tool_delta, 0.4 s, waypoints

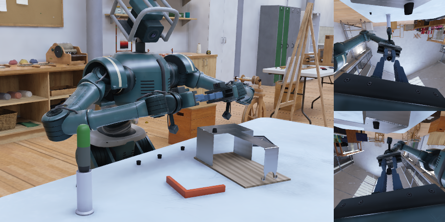R 109 225 1337, 64 1 77, -73 29 61, 15. L 142 229 1375, -64 1 -77, 73 -29 -62, 27. Base. Camera 465, 0 20 98, 100 -2 0

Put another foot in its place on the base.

R500500500500500500496 L501501522500499499500 B500500500
